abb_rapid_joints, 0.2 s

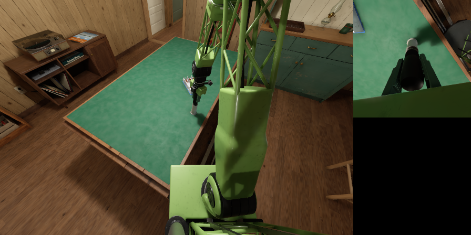R joints -6 30 133 0 17 66, 620 60 147, 1 0 -100, -86 -52 0, 37. Torso joints 622. Base. Head 0 54. Camera 13 195 773, 59 0 -81, 0 -100 0
MoveAbsJ [-6.2,30.1,133.3,-0.2,16.5,66.0], vmax, fine, tool0;
g_MoveTo 36.6;
Set_torso [621.8];
Set_base [0.0,0.0,0.0];
Set_head [-0.1,54.1];

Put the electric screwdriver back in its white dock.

MoveAbsJ [-6.3,30.0,133.2,-0.7,16.9,66.6], vmax, fine, tool0;
g_MoveTo 0.5;
Set_base [0.1,0.0,0.0];
